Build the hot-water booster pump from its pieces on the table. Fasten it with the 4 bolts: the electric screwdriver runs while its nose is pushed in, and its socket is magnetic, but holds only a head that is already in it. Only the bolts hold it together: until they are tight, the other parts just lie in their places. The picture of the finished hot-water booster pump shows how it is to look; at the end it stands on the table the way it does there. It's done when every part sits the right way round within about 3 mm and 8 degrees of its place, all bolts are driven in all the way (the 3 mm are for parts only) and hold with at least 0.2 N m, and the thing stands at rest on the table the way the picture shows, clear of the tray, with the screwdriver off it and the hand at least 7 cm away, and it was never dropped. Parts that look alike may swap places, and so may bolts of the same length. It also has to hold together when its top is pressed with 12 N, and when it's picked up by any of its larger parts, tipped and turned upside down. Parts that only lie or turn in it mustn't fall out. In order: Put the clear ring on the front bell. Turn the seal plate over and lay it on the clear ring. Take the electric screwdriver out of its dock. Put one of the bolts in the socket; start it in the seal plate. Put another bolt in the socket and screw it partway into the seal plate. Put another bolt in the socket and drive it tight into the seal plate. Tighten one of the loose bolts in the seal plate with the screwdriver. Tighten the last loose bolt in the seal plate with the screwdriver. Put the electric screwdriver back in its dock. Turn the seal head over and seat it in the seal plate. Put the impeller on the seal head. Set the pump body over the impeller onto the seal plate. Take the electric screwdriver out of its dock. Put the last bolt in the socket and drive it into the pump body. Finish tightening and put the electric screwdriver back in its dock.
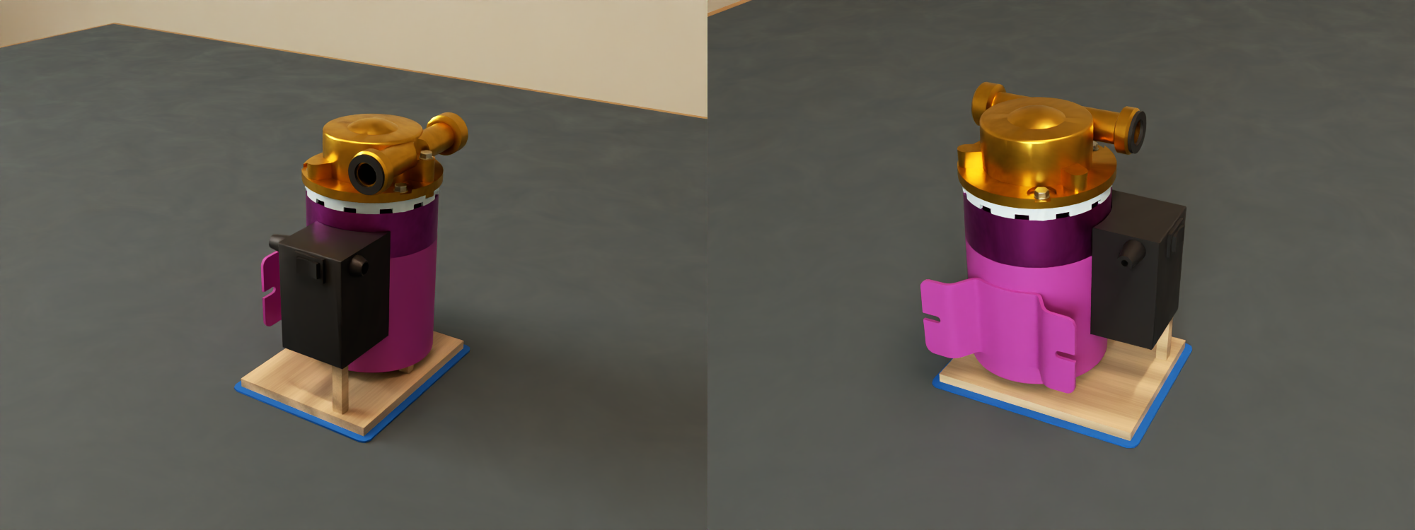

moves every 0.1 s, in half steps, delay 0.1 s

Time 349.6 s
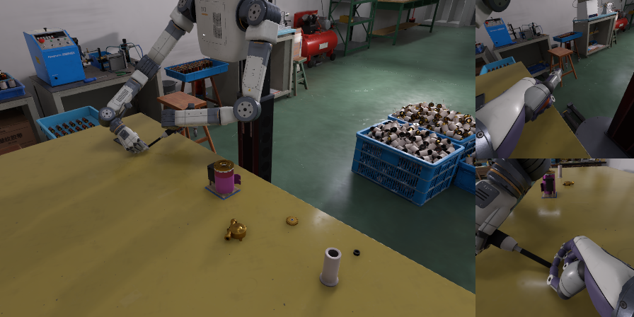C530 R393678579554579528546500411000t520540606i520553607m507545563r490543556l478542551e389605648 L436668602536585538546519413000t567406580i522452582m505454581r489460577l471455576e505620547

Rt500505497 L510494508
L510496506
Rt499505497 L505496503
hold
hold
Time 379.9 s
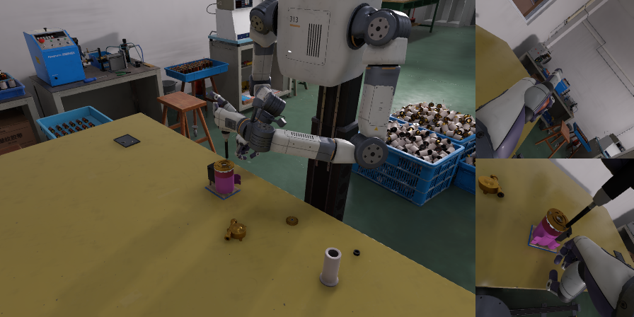C530 R504659519499600500408499462005t518533606i518561608m507544574r490540566l479539560e520618612 L485603520495491599600508505000t566406580i522453581m505456580r488462575l471457574e592624469

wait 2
Le500504521
L501500502
L499502502e499500502
L498504501e497496482
L498506499e499496480
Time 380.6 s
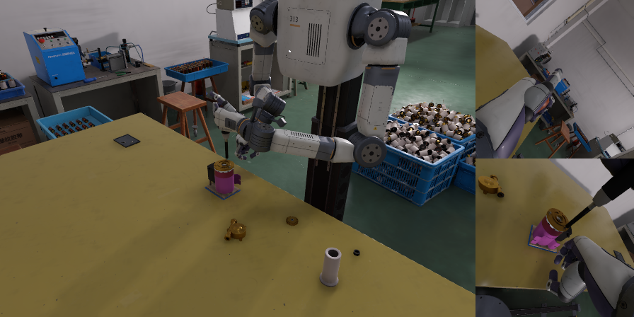C530 R504659519499600500408499462005t518533606i518561608m507544574r490540566l479539560e520617612 L485603520496491600600508505000t566406580i522453581m505456580r488462575l471457574e592624470

L500506500
Le500498492
L501502502
L500502500
L500500500
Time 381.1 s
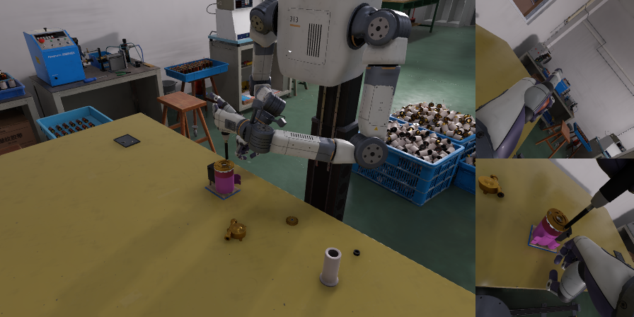C530 R504659519499600500408499462005t518533606i518561608m507544574r490540566l479539560e520618612 L485604520495491600600507505000t566406580i522453581m505456580r488462575l471457574e592624469

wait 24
L499500498
L498500499
hold
L498500499
L498500499
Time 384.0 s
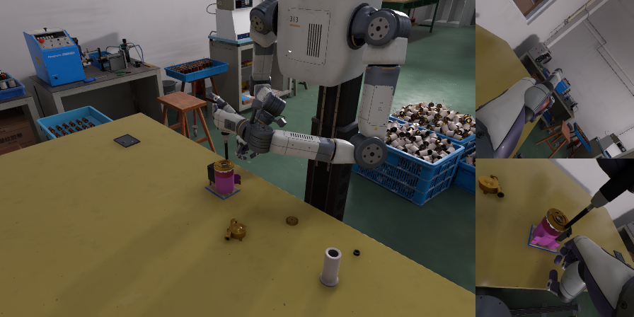C530 R504659519499600500408499462005t518533606i518561608m507544574r490540566l479539560e520618612 L485604520495491600600507505000t566406580i522453581m505456580r488462575l471457574e592624469

hold
L498502499
L498500499
L498500499
L498500499
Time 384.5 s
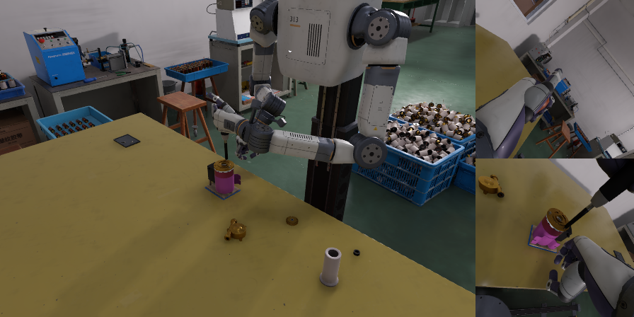C530 R504659519499600500408499462005t518533606i518561608m507544574r490540566l479539560e520618612 L484604520495491600600507505000t566406580i522453581m505456580r488462575l471457574e591624469

L498500499
hold
hold
hold
hold
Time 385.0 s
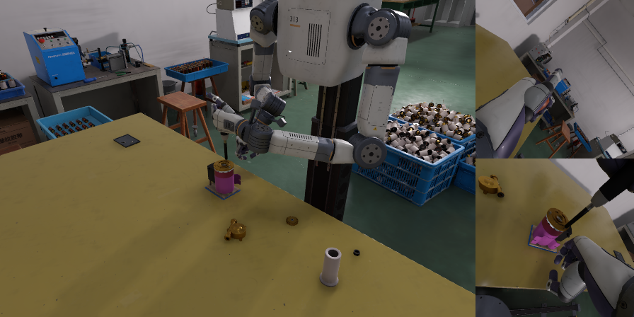C530 R504659519499600500408499462005t518533606i518561608m507544574r490540566l479539560e520618612 L484604520495491600600507505000t566406580i522453581m505456580r488462575l471457574e591624469

hold
Le499506527
hold
hold
hold
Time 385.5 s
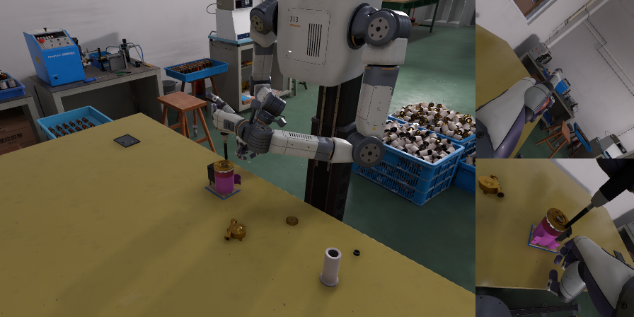C530 R504659519499600500408499462005t518533606i518561608m507544574r490540566l479539560e520617612 L484604520495491600600507505000t566406580i522453581m505456580r488462575l471457574e591624472

hold
hold
hold
hold
hold
hold
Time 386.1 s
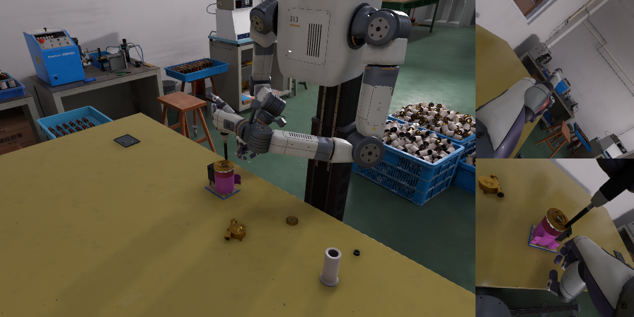C530 R504659519499600500408499462005t518533606i518561608m507544574r490540566l479539560e520617612 L484604520495491600600507505000t566406580i522453581m505456580r488462575l471457574e591624472

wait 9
L500500500
hold
L502500501
hold
L502500501
L501500502
L502500501
L502500501
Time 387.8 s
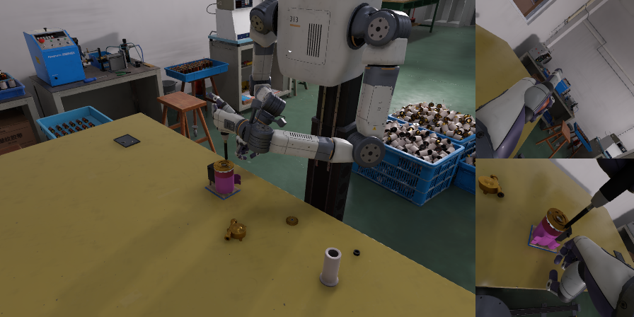C530 R504659519499600500408499462005t518533606i518561608m507544574r490540566l479539560e520617612 L484604520495492600600508505000t566406580i522453581m505456580r488462575l471457574e592625472

L502500501
L503500503
hold
hold
hold
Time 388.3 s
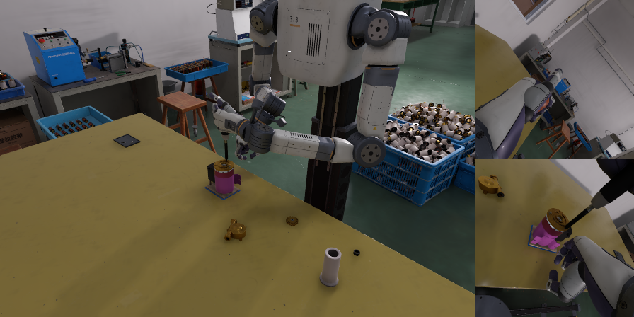C530 R504659519499600500408499462005t518533606i518561608m507544574r490540566l479539560e520617612 L485604520495492600600508505000t566406580i522453581m505456580r488462575l471457574e592625472

L501500502
hold
hold
hold
hold
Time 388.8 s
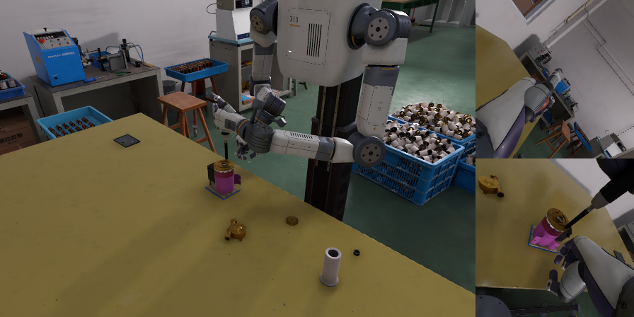C530 R504659519499600500408499462005t518533606i518561608m507544574r490540566l479539560e520617612 L485604521496492600600508505000t566406580i522453581m505456580r488462575l471457574e592625472

Le501504518
hold
hold
hold
hold
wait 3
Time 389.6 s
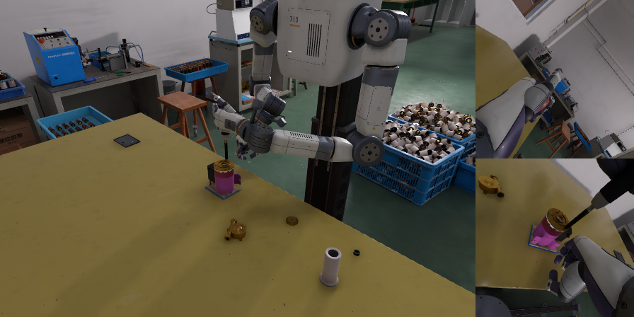C530 R504659519499600500408499462005t518533606i518561608m507544574r490540566l479539560e520618612 L485604521496492600600508505000t566406580i522453581m505456580r488462575l471457574e592625475

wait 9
L502500499
L501500498
L501500496
hold
L499500496
L499500498
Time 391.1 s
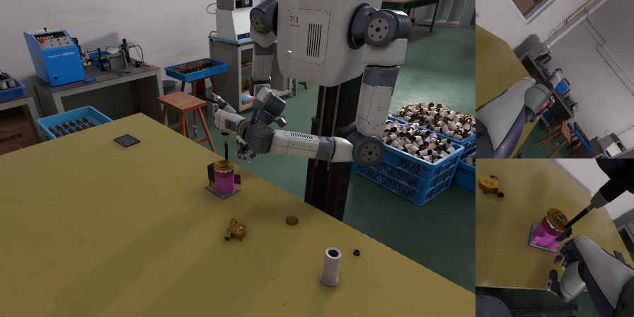C530 R504659519499600500408499462005t518533606i518561608m507544574r490540566l479539560e520618612 L485604520496491600600508505000t566406580i522453581m505456580r488462575l471457574e592625475

hold
hold
hold
L502502499
L502504499
L502506499
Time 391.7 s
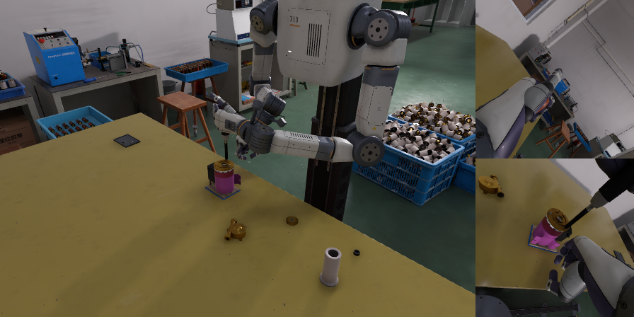C530 R504659519499600500408499462005t518533606i518561608m507544574r490540566l479539560e520617612 L485604520496491600600508505000t566406580i522453581m505456580r488462575l471457574e592625475

hold
L500506500
L499506498
L499506498
L499506498
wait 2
L500506500
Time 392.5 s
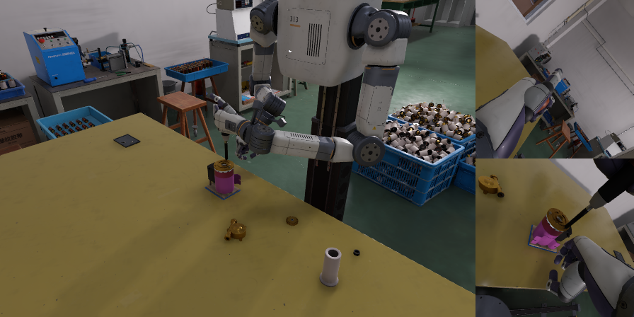C530 R504659519499600500408499462005t518533606i518561608m507544574r490540566l479539560e520617612 L485605520496492600600508505000t566406580i522453581m505456580r488462575l471457574e592625475

hold
hold
L499506498
hold
L499506498
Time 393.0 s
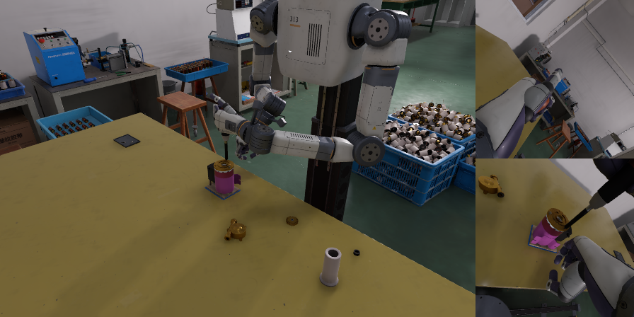C530 R504659519499600500408499462005t518533606i518561608m507544574r490540566l479539560e520618612 L485605520496492600600508505000t567406580i522453581m505456580r488462575l471457574e592625475

hold
hold
L499508498
hold
hold
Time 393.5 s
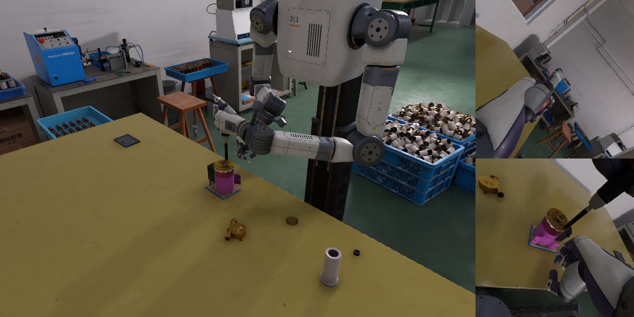C530 R504659519499600500408499462005t518533606i518561608m507544574r490540566l479539560e520618612 L485605520496492600600508505000t567406580i522453581m505456580r488462575l471457574e592625475

hold
hold
hold
hold
hold
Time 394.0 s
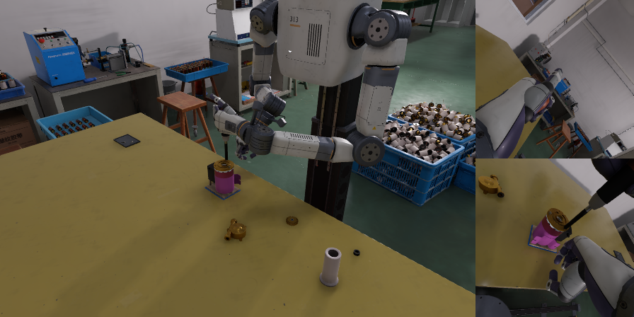C530 R504659519499600500408499462005t518533606i518561608m507544574r490540566l479539560e520618612 L485606520496492600600508505000t567406580i522453581m505456580r488462575l471457574e592625475

hold
Le501504520
L500500500
L500494500e501500496
L500490500e501496475
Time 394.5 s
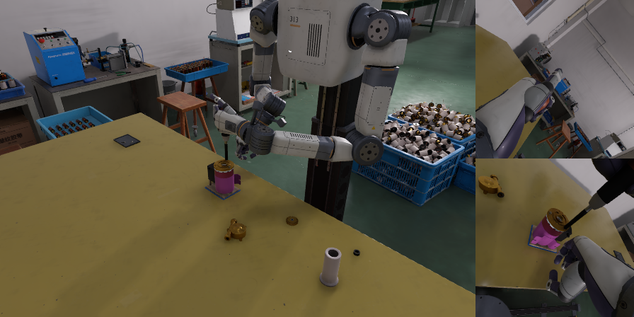C530 R504659519499600500408499462005t518533606i518561608m507544574r490540566l479539560e520618612 L485605520496492600600508505000t566406580i522453581m505456580r488462575l471457574e592626477

L499486498e501494473
L501480498e499494475
L502482499e499494473
L502482501e498494471
L500480500e498492471
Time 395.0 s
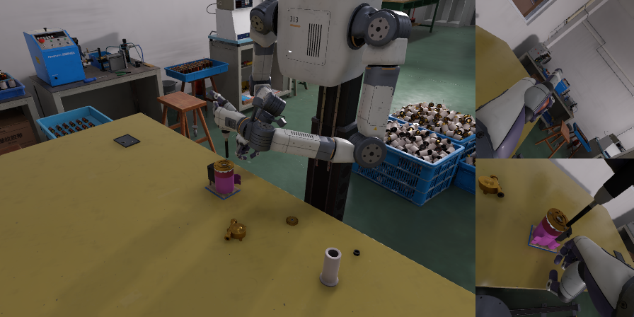C530 R504659519499600500408499462005t518533606i518561608m507544574r490540566l479539560e520618612 L485602520495491600600508505000t566406580i522453581m505456580r488462575l471457574e592624471

L500478500
L500480500
L500482500
L499486498
hold
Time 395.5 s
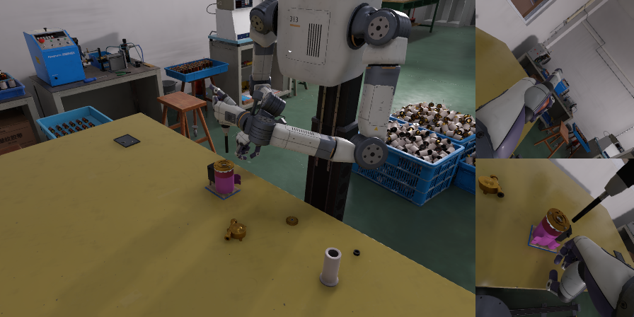C530 R504659519499600500408499462005t518533606i518561608m507544574r490540566l479539560e520617612 L485597520496491599600507505000t566406580i522453581m505456580r488462575l471457574e591623467

hold
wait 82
L502498499
R492496500500494500500 L506500500495504504500
R479490500500486500500 L511502501489508507500
R460482499500476500500 L515502500486512510500
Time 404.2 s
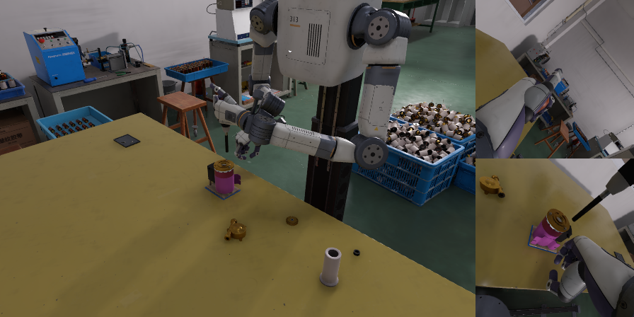C530 R503658519499600500409499459005t518533606i518561608m507544574r490540566l479539560e520617612 L486597520497493600600509503000t566406580i522453581m505456580r488462575l471457574e591623466

R448478498500470500500 L519504501480518512500
R439476498498464501500 L523508502477520515500
R437474497498462501500 L528510505476522517500
R437474497498460501500 L529510507476524517500
R441472496500460500500 L529508507474524518500
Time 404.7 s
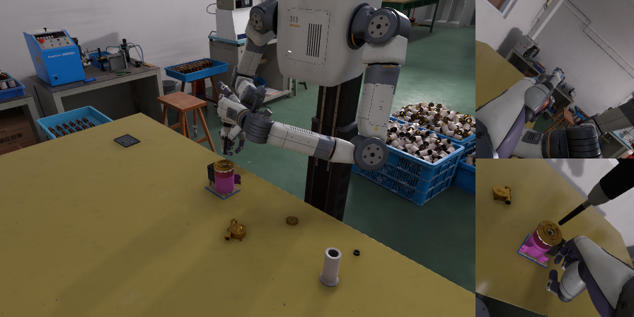C530 R487652518499600499427499432005t518533606i518561608m507544574r490540566l479539560e497609619 L493600520515513598596521483000t566406580i522453581m505456580r488462575l471457574e588620460

R439476498500460500500 L526506505474522518500
R437482499500460500500 L526506505474522518500
R437490499498460499500 L526510505474524518500
R439494498498462499500 L529516507475524515500
R437502497498462501500 L528520505476524517500
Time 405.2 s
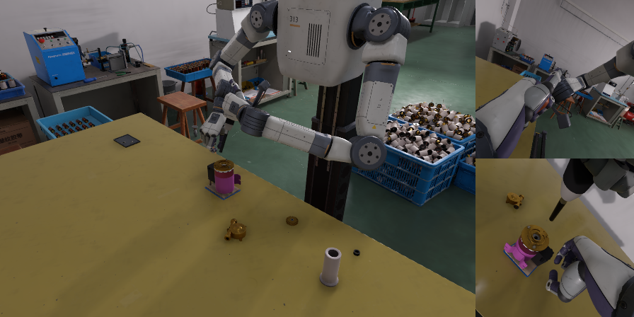C530 R473648518499600499452499412005t518533606i518561608m507544574r490540566l479539560e479596622 L500603521529535589587529461000t566406580i522453581m505456580r488462575l471457574e584618454

R438512494500460500500 L528524505474522518500
R436522495499460498500 L528528503474522518500
R439530498499462498500 L528532505474522518500
R436536501498462501500 L529536507476524517500
R435540504498460501500 L532538510474524518500
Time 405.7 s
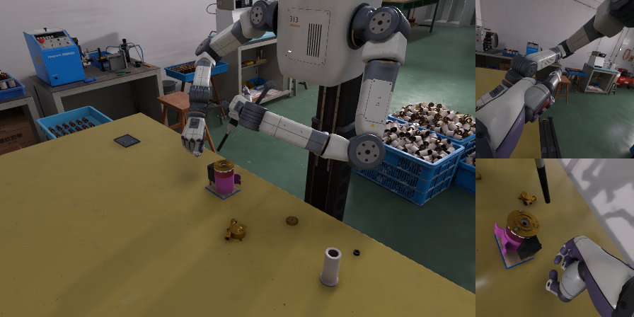C530 R457653517500600499485499401005t518533606i518561608m507544574r490540566l479539560e466583621 L508611522538557573573529438000t566406580i522453581m505456580r488462575l471457574e581614450

R432540502498460501500 L531540508476522517500
R432542500498460501500 L529538507476522517500
R441542496500464500500 L526536505478520517500
R449540495500466500500 L524532506480518516500
R459532495498470501500 L522528506481516514500
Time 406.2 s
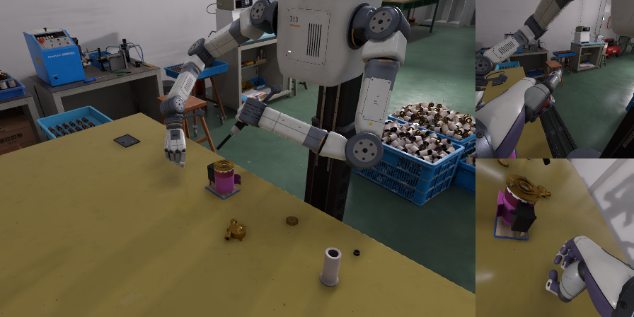C530 R439665517500600499520499402005t518533606i518561608m507544574r490540566l479539560e459583610 L516623523541576550554524419000t566406580i522453581m505456580r488462575l471457574e580613447

R464526497498474501500 L519522503484514511500
R473522499500480500500 L513516503488510510500
R479516500500486500500 L511512501491508507500
R489508499 L507504502495504505500
L502500501
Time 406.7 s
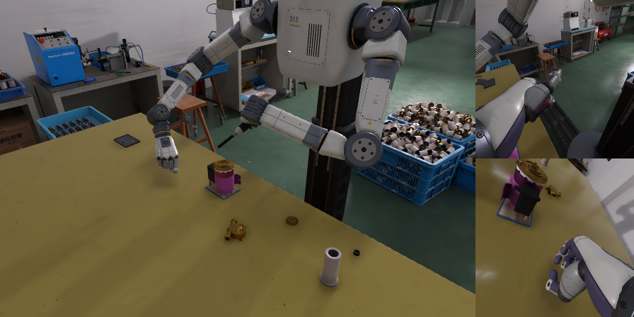C530 R433669516501600498535498406005t518533606i518561608m507544574r490540566l479539560e458588602 L519628524539583539545520413000t566406580i522453581m505456580r488462575l471457574e579612446

R500500500 L500498500499500502500
R500500500500498500500
hold
hold
hold
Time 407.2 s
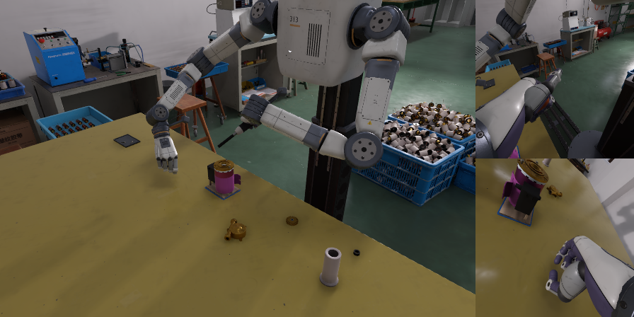C530 R433670516501600498536498407005t518533606i518561608m507544574r490540566l479539560e458588602 L519627524539583539545520413000t566406580i522453581m505456580r488462575l471457574e579612446

hold
B500495500
B501487500
B501477501
B500467501
B500458501
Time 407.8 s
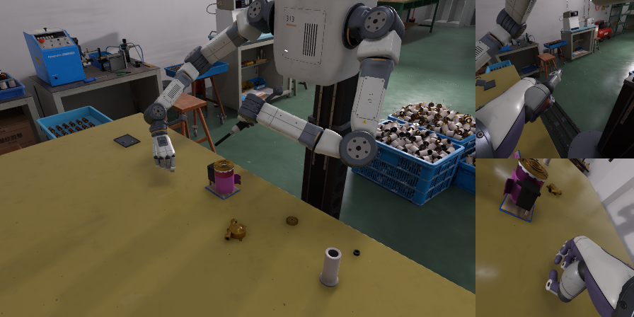C530 R427670521501600498536498407005t518533606i518561608m507544574r490540566l479539560e452588608 L514627529539583539546520413000t566406580i522453581m505456580r488462575l471457574e574612452

B500450501
B500444501
R500500500 B500437502
B501432502
B500429502
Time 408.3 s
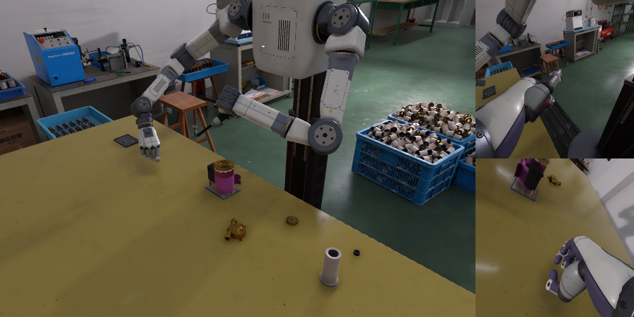C530 R408669543501600498537498407005t518533606i518561608m507544574r490540566l479539560e432588629 L494627551539583539546520413000t566406580i522453581m505456580r488462575l471457574e554612474

B500427502
B500426502
B500428502
B499430501
B500433501
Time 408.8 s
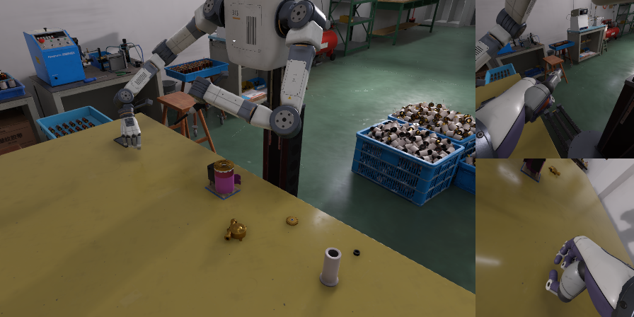C530 R382670570501600498537498407005t518533606i518561608m507544574r490540566l479539560e407588656 L468628579539583540546519414000t566406580i522453581m505456580r488462575l471457574e529612502

B500437501
B499442502
B499450502
B500457501
B500467501
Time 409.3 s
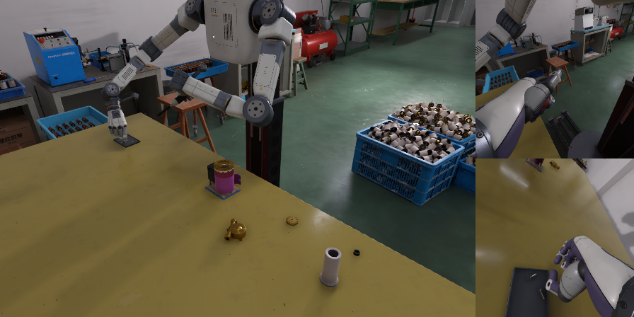C530 R363670590501600497538497407005t518533606i518561608m507544574r490540566l479539560e387588677 L449627600538583540547519414000t566406580i522453581m505456580r488462575l471457574e511612523

B500476501
L503498497 B500485500
hold
hold
hold
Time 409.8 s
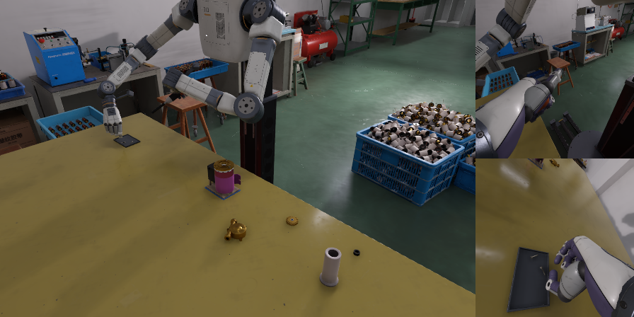C530 R358670595501600498538497407005t518533606i518561608m507544574r490540566l479539560e382588682 L445627605538583540547519414000t566406580i522453581m505456580r488462575l471457574e506612528

hold
hold
hold
hold
hold
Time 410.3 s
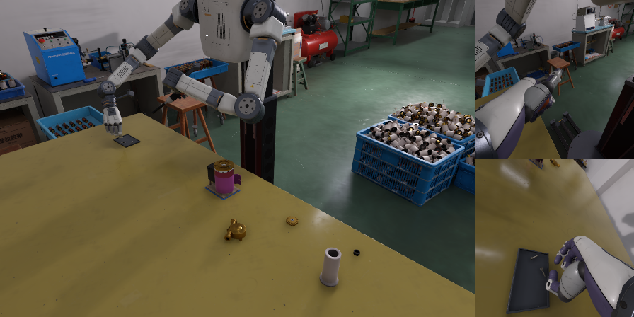C530 R359670595501600498538498407005t518533606i518561608m507544574r490540566l479539560e382588682 L445627604538583540547519414000t566406580i522453581m505456580r488462575l471457574e506612528

hold
hold
hold
hold
hold
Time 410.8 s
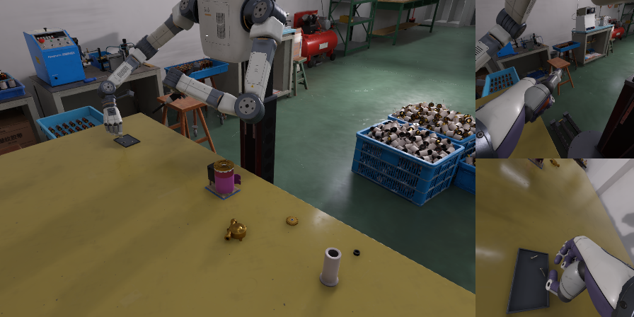C530 R359670595501600498538498407005t518533606i518561608m507544574r490540566l479539560e382588682 L445627604538583540547520414000t566406580i522453581m505456580r488462575l471457574e506612528

hold
L500502500
Rt500503499i500498499r500500499l500500499 L500516500
R501498502t501505498i501495498m500500497r500500497l500500497 L500536500
R501498504t501506497i501494497 L502558499
R503498503500502500500i501496498m500500497r500500497 L504574501
Rt499497502i499503502m499500502r500500502l500500502 L506586498
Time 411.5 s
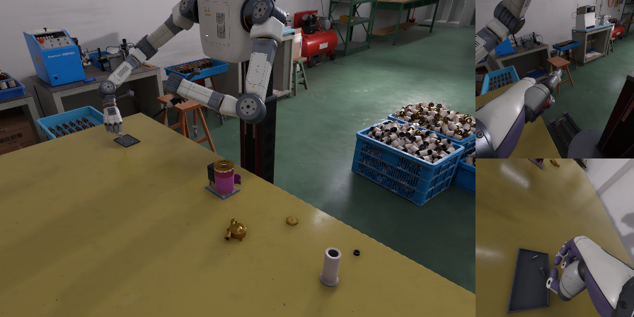C530 R359669596501600498538498407000t518538604i519556605m507544571r490540563l479539557e382588682 L445636604538583540547519414000t566406580i522453581m505456580r488462575l471457574e509614530

R501500502i499504503m499499503r500500502l500500502 L505588495
R499500502t499496502 L503580495
R499500502m500500502r500500502l500500501 L502570499499502502500
R501500502 L499558502
R501500504 L498548501
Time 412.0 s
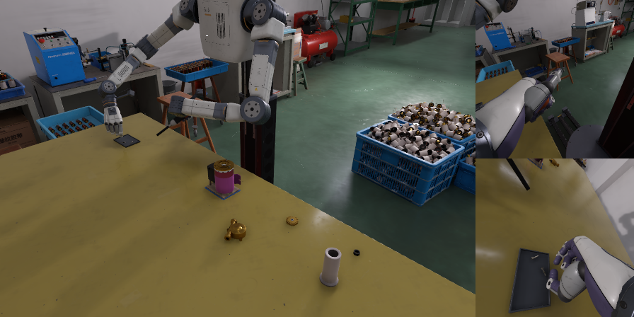C530 R359669596501600498537498407002t517534606i518560608m506543574r490540566l479539559e383588683 L446657604539583540546520414000t566405580i522453581m505456580r488462575l471457574e511617534

L498536499
R501498502 L498524499
hold
L500504500
hold
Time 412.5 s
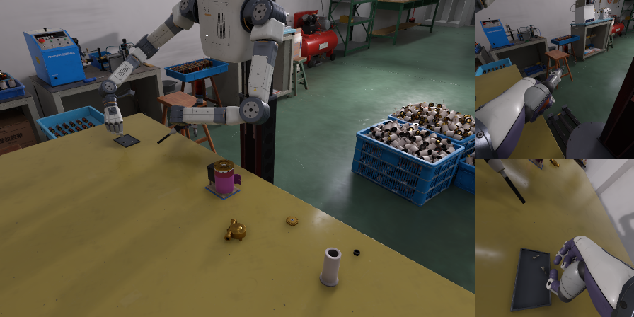C530 R359669596501600498537498407002t517534606i518560608m506543574r490540566l479539559e383587683 L446664604539583539546520413000t566405580i522453581m505456580r488462575l471457574e511618536

hold
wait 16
R500502500501498502500
R499514498501488502500
R499526496500478500500
R498536494500474500500
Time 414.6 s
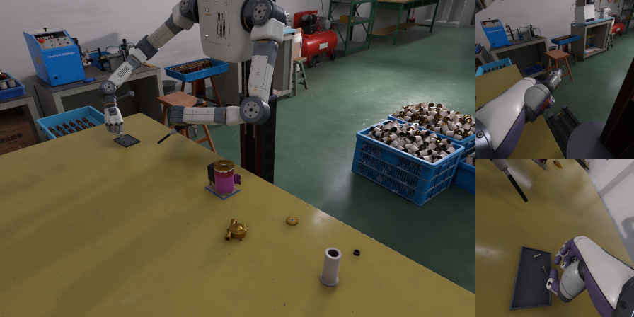C530 R359671596500600498542498409003t517534606i518560608m506543574r490540566l479539559e383588682 L446664604538584539546520413000t566405580i522453581m505456580r488462575l471457574e511618536

R496540495500476500500
R499536498500484500500
R501526502
R502514501 L500498500
hold
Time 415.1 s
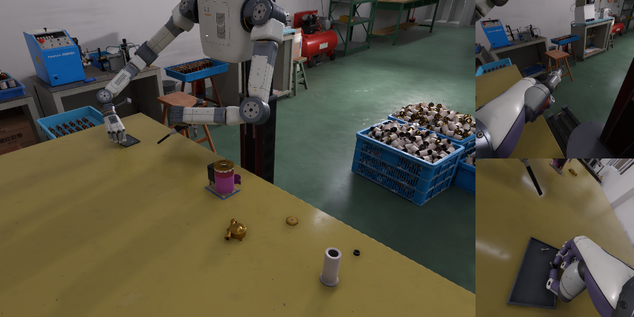C530 R359679596501600498554498416002t517535605i518560608m506543574r490540566l479539559e384594673 L446664604538584539546520413000t566405580i522453581m505456580r488462575l471457574e511618536

hold
Rt500499502
hold
R501504502
Rt501499502
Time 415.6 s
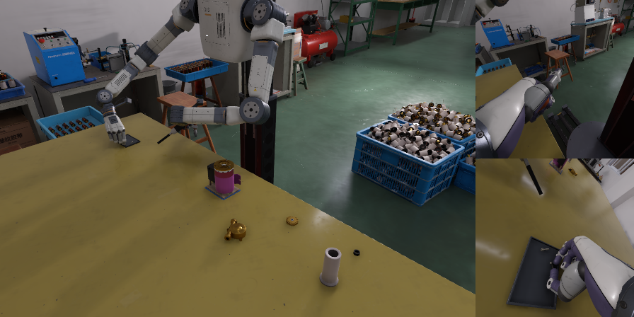C530 R359679596500600498554498416001t517535606i518560608m506543574r490540566l479539559e384594673 L446664604538584539546520413000t566405580i522453581m505456580r488462575l471457574e511618536

Rt501498502
Rt501498502i500499500
Rt500499500i500498499r500500499
R501506502t501502499i501496498m500500498r500501498l500500499
Rt501505498i501494497m500500497r500500497l501500497
Rm500500497r500500497
